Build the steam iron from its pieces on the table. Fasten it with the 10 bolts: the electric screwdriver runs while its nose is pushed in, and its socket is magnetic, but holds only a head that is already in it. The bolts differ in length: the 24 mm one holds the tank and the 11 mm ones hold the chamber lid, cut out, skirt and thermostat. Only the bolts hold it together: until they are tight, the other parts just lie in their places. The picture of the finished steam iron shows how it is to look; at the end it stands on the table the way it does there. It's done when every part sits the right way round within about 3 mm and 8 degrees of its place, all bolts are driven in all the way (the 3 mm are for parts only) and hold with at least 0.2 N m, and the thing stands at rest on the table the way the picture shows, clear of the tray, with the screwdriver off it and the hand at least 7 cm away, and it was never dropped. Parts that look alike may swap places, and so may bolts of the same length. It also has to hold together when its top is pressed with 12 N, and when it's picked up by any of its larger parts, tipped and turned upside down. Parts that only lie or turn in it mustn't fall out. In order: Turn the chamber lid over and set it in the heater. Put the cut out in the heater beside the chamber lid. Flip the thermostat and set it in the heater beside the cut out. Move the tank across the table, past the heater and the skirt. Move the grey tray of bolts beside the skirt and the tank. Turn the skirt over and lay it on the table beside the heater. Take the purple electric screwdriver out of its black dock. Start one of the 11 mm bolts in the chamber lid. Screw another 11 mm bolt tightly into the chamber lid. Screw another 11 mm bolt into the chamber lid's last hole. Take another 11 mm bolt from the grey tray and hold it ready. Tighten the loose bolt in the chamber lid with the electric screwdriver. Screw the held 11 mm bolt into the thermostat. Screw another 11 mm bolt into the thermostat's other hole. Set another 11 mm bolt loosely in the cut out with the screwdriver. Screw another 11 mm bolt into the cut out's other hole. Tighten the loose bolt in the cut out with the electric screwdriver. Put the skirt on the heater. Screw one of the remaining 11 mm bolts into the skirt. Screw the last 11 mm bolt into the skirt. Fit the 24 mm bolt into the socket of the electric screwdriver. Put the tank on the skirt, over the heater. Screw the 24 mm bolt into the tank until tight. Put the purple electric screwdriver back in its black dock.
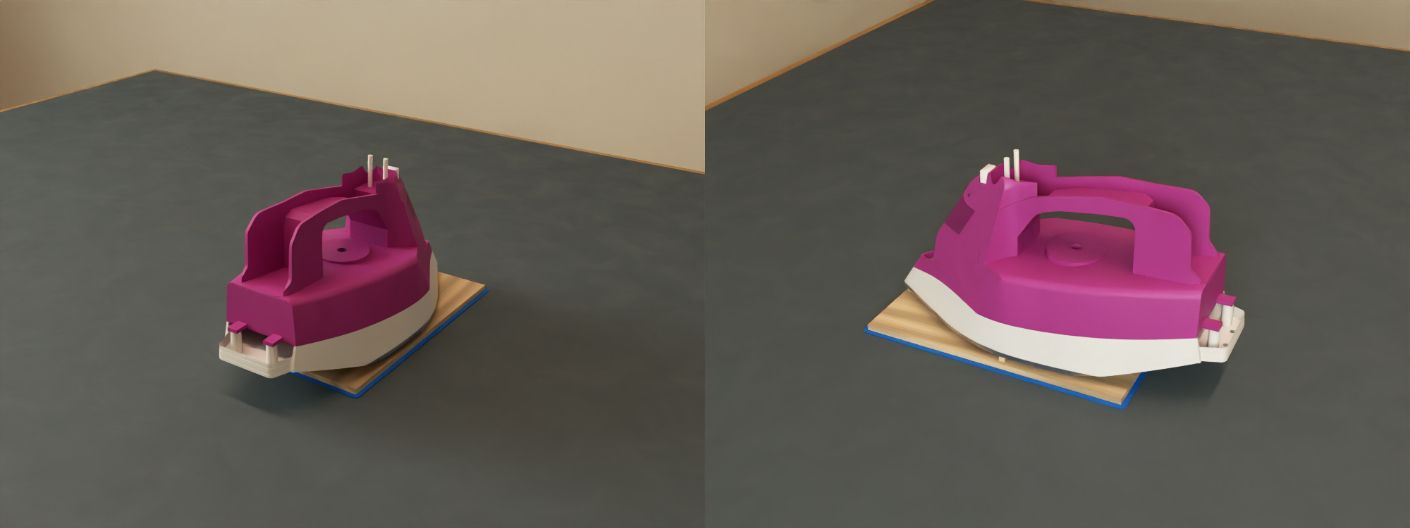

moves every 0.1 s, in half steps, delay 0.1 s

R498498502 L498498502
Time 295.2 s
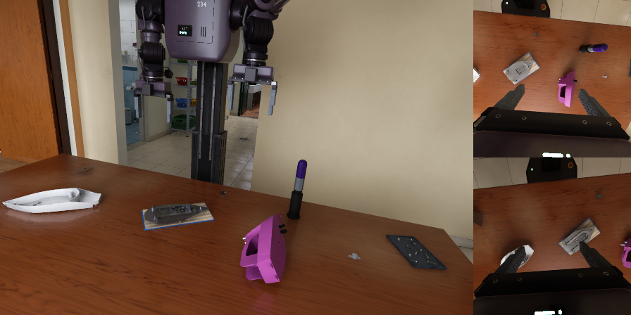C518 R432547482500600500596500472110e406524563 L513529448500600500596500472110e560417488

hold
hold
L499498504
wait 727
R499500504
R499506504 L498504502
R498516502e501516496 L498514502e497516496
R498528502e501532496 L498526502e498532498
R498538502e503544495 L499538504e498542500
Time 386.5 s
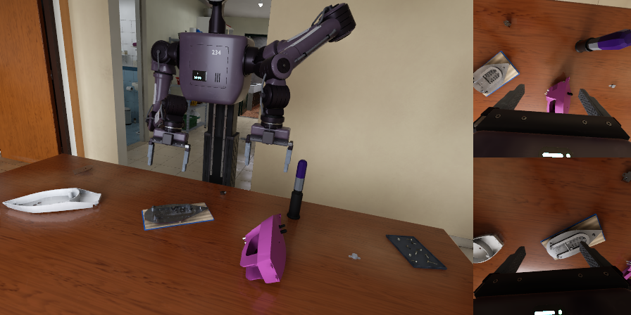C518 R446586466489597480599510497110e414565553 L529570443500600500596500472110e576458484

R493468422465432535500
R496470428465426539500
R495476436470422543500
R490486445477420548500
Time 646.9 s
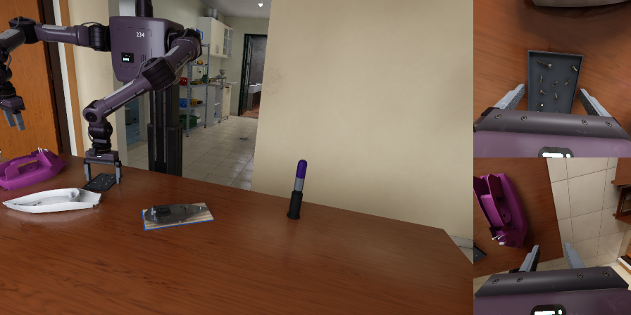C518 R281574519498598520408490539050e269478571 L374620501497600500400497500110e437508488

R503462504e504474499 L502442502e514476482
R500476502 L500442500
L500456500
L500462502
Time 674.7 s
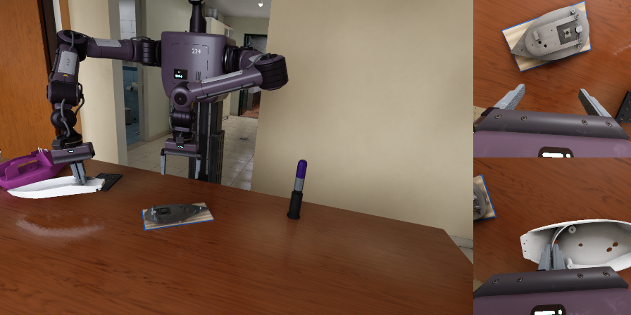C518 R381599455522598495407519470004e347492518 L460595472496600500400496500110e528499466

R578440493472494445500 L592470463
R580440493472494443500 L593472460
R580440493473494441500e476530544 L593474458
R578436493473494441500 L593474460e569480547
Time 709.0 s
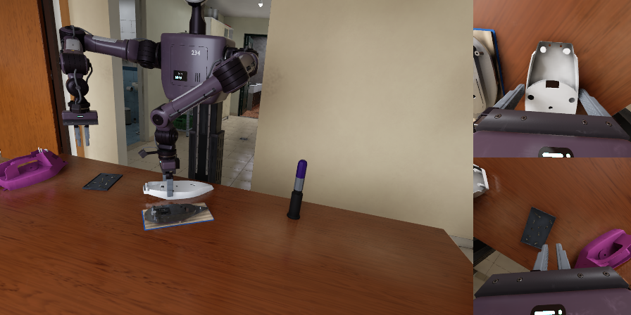C518 R361581494500600500412500452016e329485555 L443616486502600499464502593110e497503465

L500456502
L502444502
L504444501
L502454502
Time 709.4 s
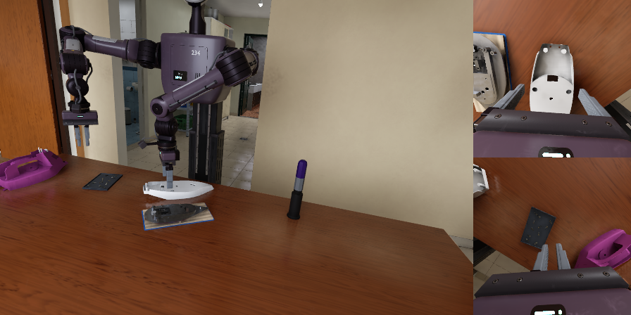C518 R361581494500600500412500452016e329485555 L443606486502600499464502593110e499498464

L500462502
L502462502
L502452502
L502438502
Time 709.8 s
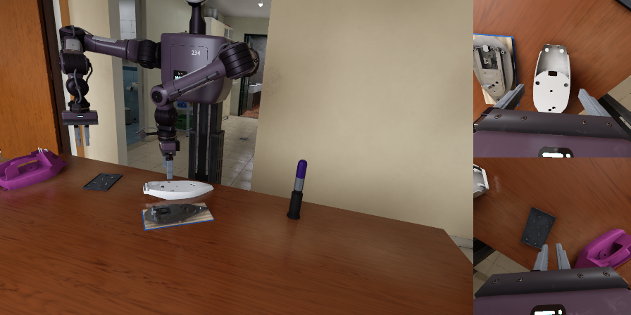C518 R361581494500600500412500452016e329485555 L443597486502600499464502593110e501493464

L502432502
L502434500e510458503
L502446500
L500462502e501466504
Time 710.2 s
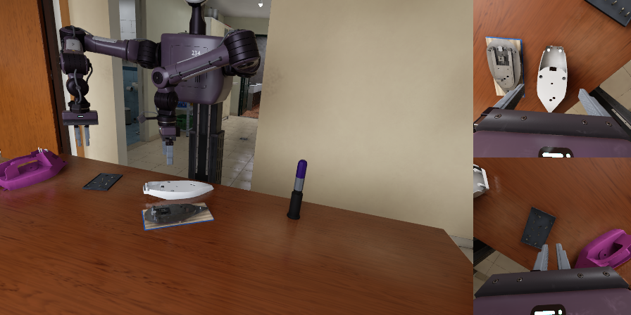C518 R361581494500600500412500452016e329485555 L443583486502600499464502593110e504485464

L502478502
L502490502
hold
hold
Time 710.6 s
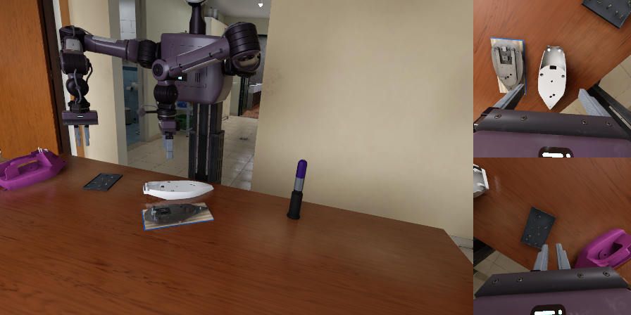C518 R361581494500600500412500452016e329485555 L443579486502600499464502593110e504480465

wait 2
B500503500
B500509500
B500518500
B500527500
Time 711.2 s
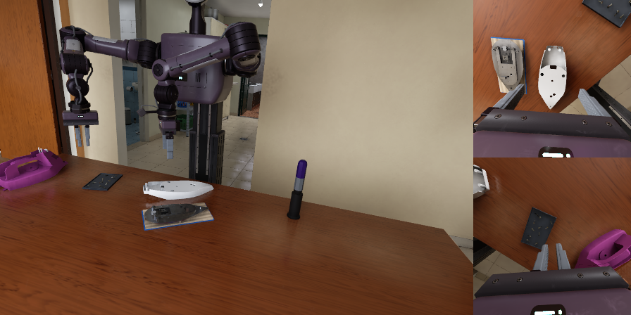C518 R362581494500600500412500453016e331485554 L443579486502600499464502593110e506480464

B500536500
B500543501
B500550501
B500556500
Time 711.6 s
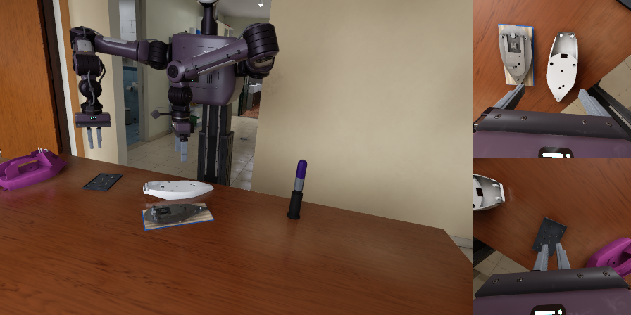C518 R377581490500600500412500452016e345485550 L458579482502600499464502593110e521480460

B500561500
B500564500
B500567500
B500568501
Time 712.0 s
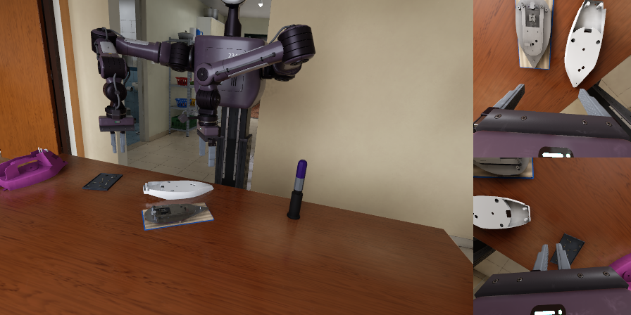C518 R402581482500600500412500452016e370485543 L484579474502600499464502593110e546480453

B500569501
B500568500
B500566500
B500563500
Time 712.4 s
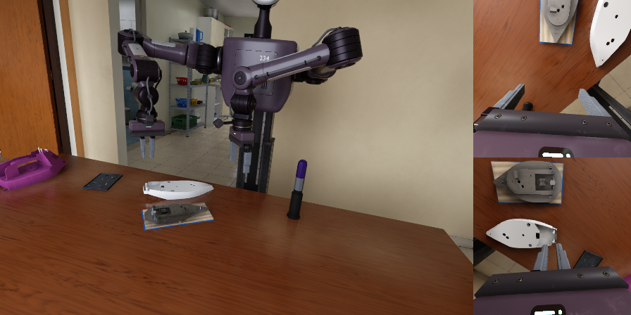C518 R431581474500600500412500452016e399485534 L513579466502600499463502593110e575480445

B500559500
B500553500
B500547501
B500539501
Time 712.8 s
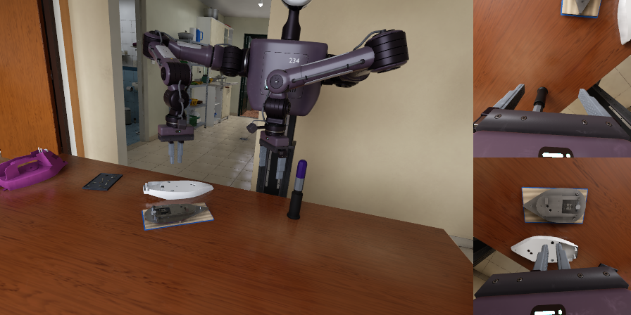C518 R457580467500600500412500452016e424485527 L539579459502600499463502593110e600480438

B500531500
B500523500
B500515500
hold
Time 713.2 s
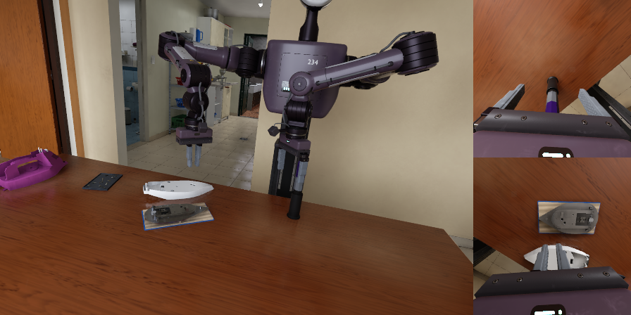C518 R471580463500600500412500452016e438485523 L553579455502600499463501593110e614480434

hold
hold
hold
hold
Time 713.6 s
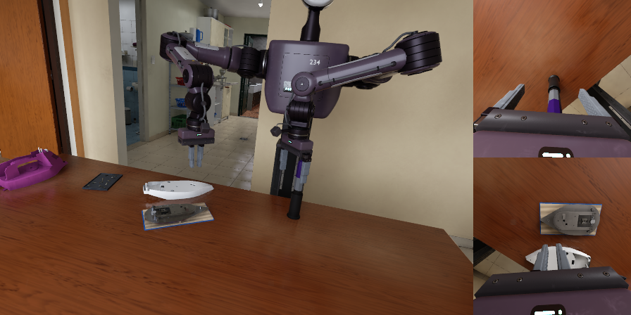C518 R472581462500600500412500452016e440485523 L553579455502600499463502593110e615480433

hold
hold
hold
hold
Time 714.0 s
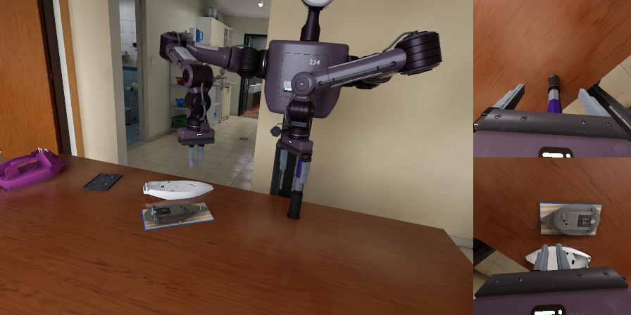C518 R472581462500600500412500452016e440485523 L554579455502600499463502593110e615480433

hold
hold
hold
hold
hold
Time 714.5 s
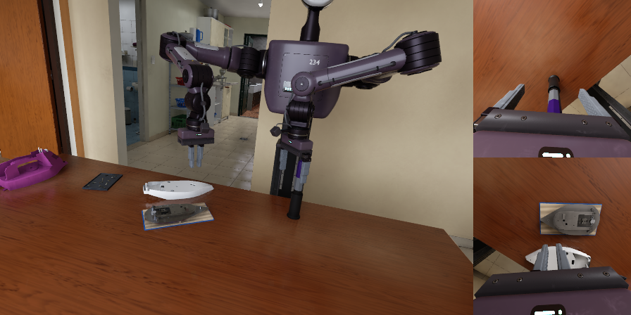C518 R472581462500600500412500452016e440485523 L554579455502600499463502593110e615480433

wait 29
L502494502
L502476502e501472506
L504452501500494500492e504450512
L506428503500472500500e514444514
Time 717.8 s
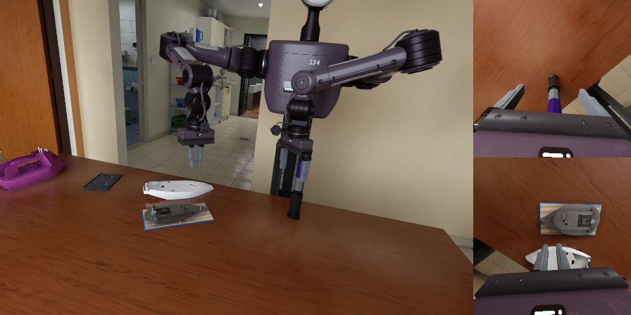C518 R472581462500600500412500452016e440485523 L553577455502600499463502593110e616477434

L509414505500450500482e523436519
L511414509500434502500e525432523
L514426510500426502475e525442523
L513450508500424500500
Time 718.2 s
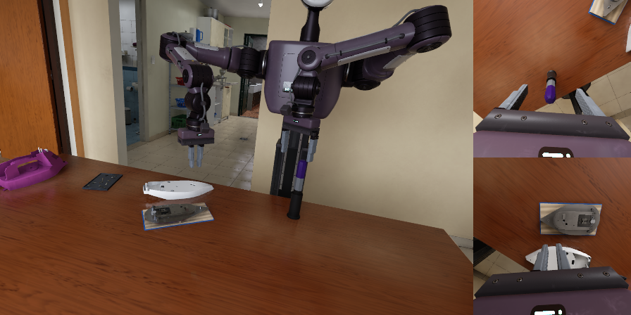C518 R472581462500600500412500452016e440485523 L555560455502600499434501576092e620463438

L513472508500424500495e514476514
L513488508500422500500
L516496510500422500488e514502500
L515500508500422502500
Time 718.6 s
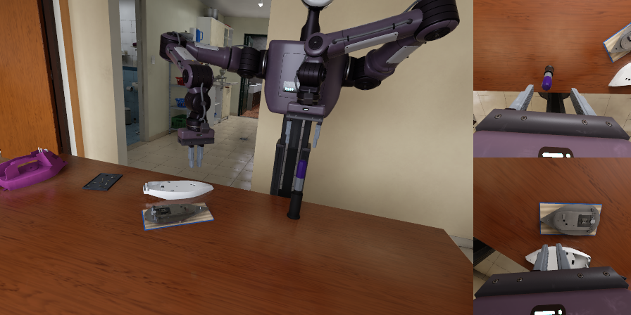C518 R472581462500600500412500452016e440485523 L557553457501600500404501527075e624457441

L513502508500422502500
L514510510500422500500e505514493
L515522508500422500500e500496500
L515532508498424500500
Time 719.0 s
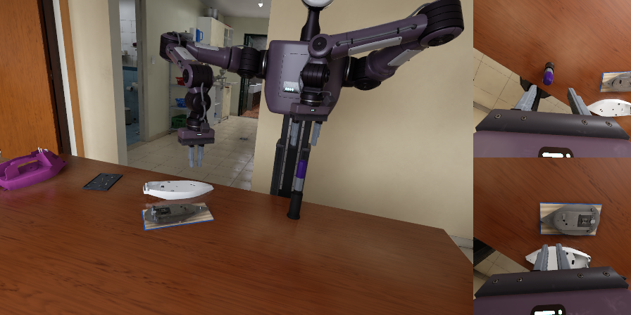C518 R472581462500600500412500452016e440485523 L560554459500600501405500468063e627460440

L513536508498430500500
L511534507500446500500e497524490
L508524503500462500500
L505510503500482500500
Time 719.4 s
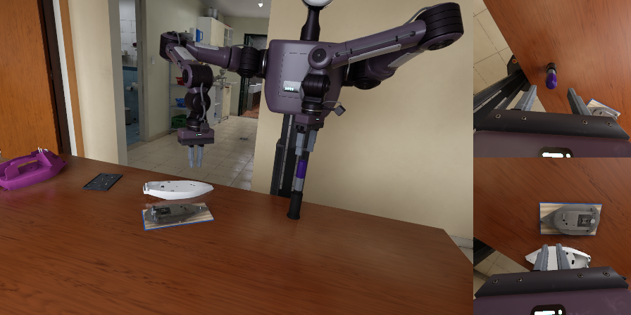C518 R472581462500600500412500452016e440485523 L562561460500600500433500426063e627463438

hold
hold
hold
hold
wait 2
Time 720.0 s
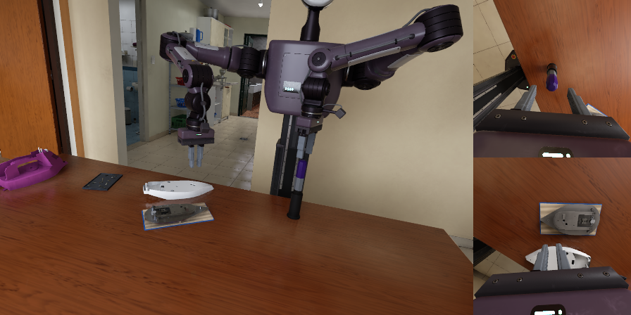C518 R472581462500600500412500452016e440485523 L563563460500600500439500421063e627464438

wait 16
L503510504500496500500
L503530506500492502500
L501548504500494502491
L502558502500496500500
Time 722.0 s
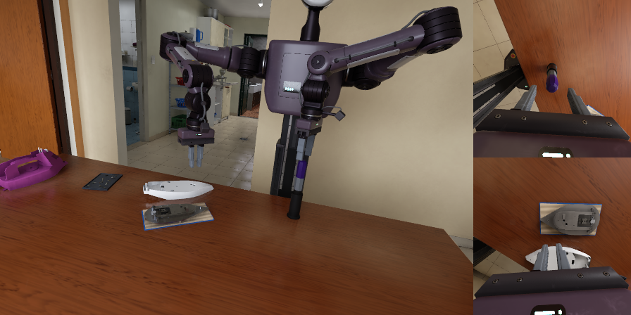C518 R472581462500600500412500452016e440485523 L562566461500600500441500419063e626466437

L502560500500498500484
L502560502
L502554502498500500482e481528493
L503542504
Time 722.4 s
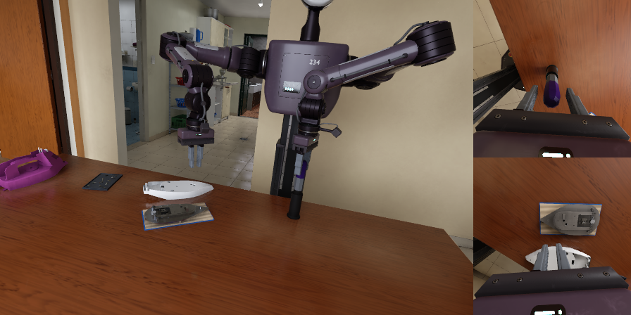C518 R472581462500600500412500452016e440485523 L562579461500600501443500418050e622474434

L502530502
L502524502
L504516499
L502506502
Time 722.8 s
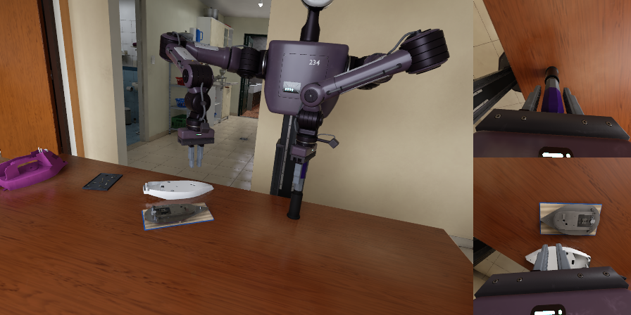C518 R472581462500600500412500452016e440485523 L562587461500600500443500418045e619479433

L502500502
hold
L502498502500500500460
L502498502500500500460
L502500502500500500460
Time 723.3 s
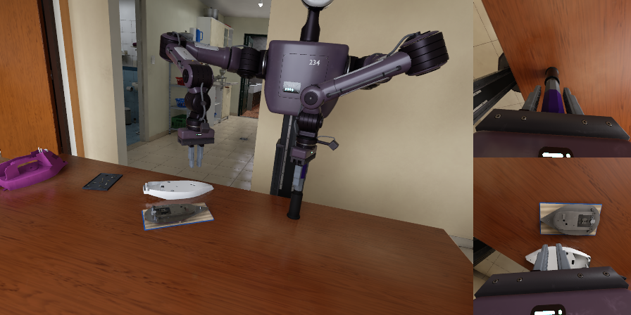C518 R472581462500600500412500452016e440485523 L562588461500600500443500418045e619479433

L502500502500500500460
hold
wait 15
L502492502
L502474500
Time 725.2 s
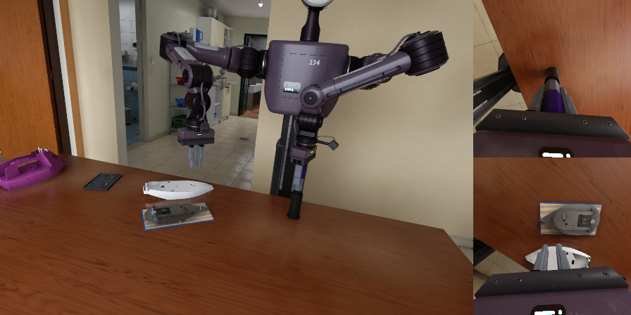C518 R472581462500600500412500452016e440485523 L562588461500600500443500418029e619479433

L502454500
L503438504
L501430504e518456512
L502428502
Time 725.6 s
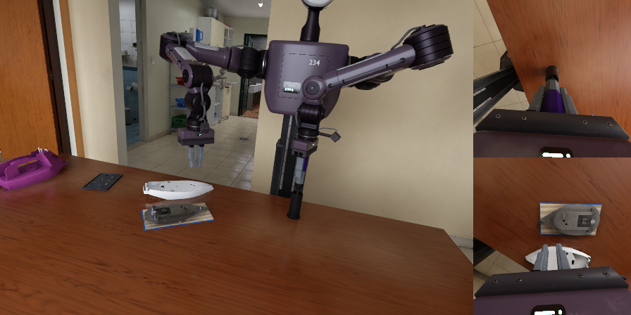C518 R472581462500600500412500452016e440485523 L562579461500600500443500418029e622474434

L502430500
L502434502
L502444502
L502458502e512476510
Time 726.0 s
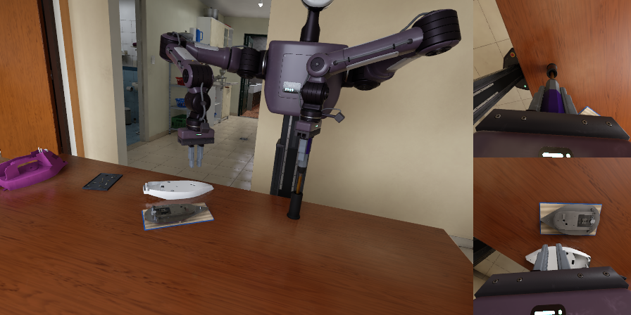C518 R472581462500600500412500452016e440485523 L562564461500600500443500418029e626466437

L502474502
L502488502
hold
hold
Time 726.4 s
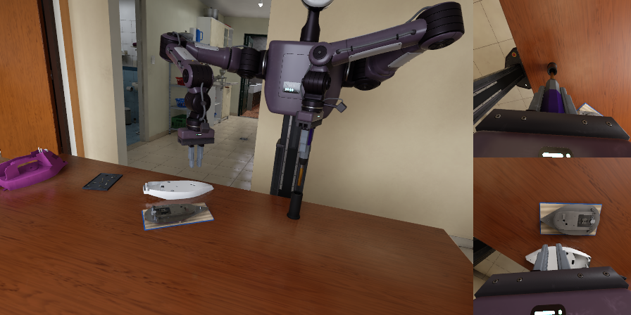C518 R472581462500600500412500452016e440485523 L562558461500600500443500418029e628462439

hold
hold
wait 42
B500497500
B500492500
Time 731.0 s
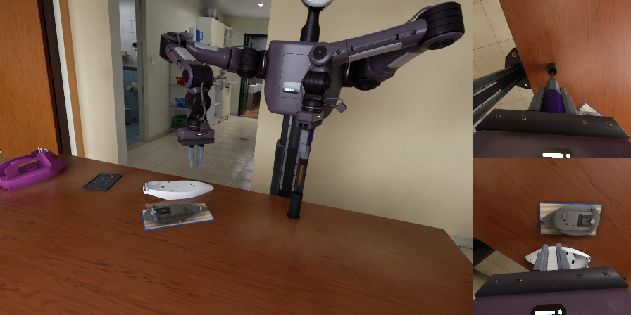C518 R472581462500600500412500452016e440485523 L562558461500600500443500418029e628462439

B500485500
B500477500
B500470500
B500465500
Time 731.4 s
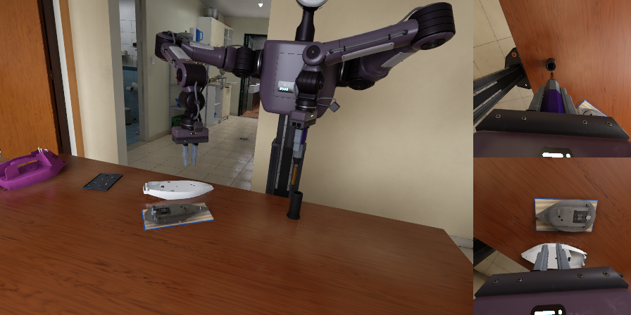C518 R465580464500600500412500452016e434485524 L556558463500600500443500418029e622462441

B500460500
B499455501
B499450501
B500446500
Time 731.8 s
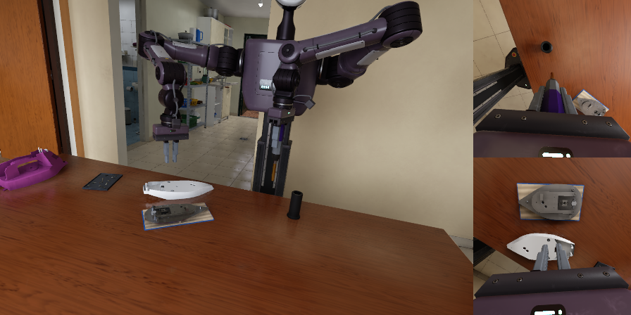C518 R447581469500600500412500452016e417485529 L538559468500600500443500418029e605462446

B500443500
B500441500
B500439500
B500439500
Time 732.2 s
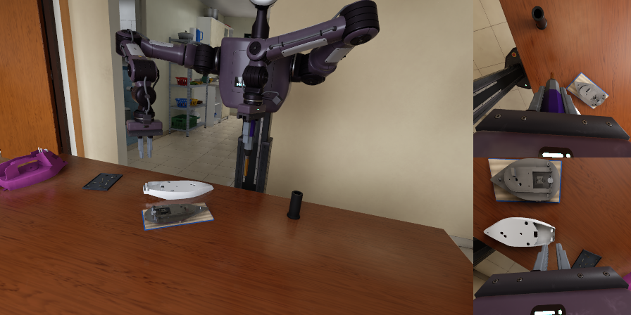C518 R422581476500600500412500452016e393485536 L513558475500600500443500418029e582462452

B500439501
B499440501
B499442500
B500445500
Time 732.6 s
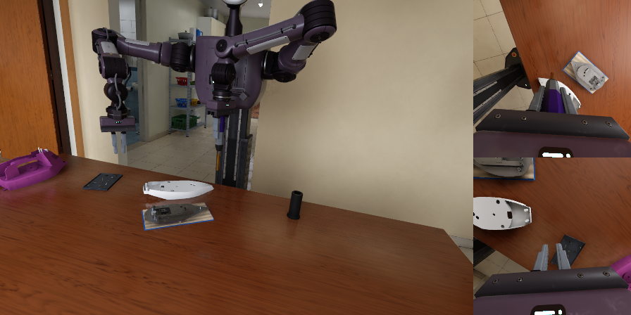C518 R397581484500600500412500452016e367485543 L487558482500600500443500418029e556462460

B500448500
B500452501
B500457501
B500462500
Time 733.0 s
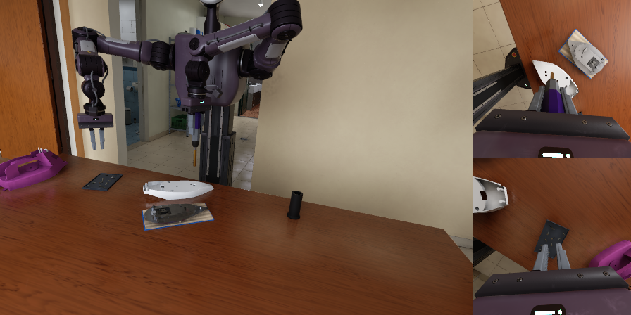C518 R375581489500600500412500452016e345485549 L466558488500600500443500418029e534462466

B499468500
B499474500
B500480500
L504496501500500502500 B500487500
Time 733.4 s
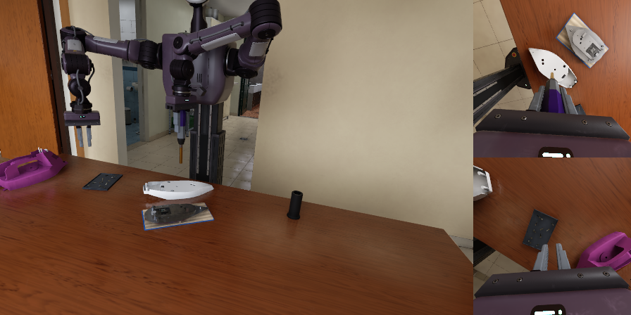C518 R362581493500600500412500452016e331485553 L453558492500600500443500418029e520462470

hold
hold
L506498501
hold
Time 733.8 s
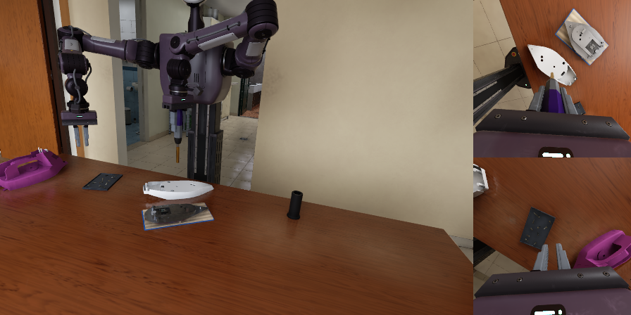C518 R361581494500600500412500452016e328485554 L451558493500600500443500418029e518462471

hold
hold
hold
hold
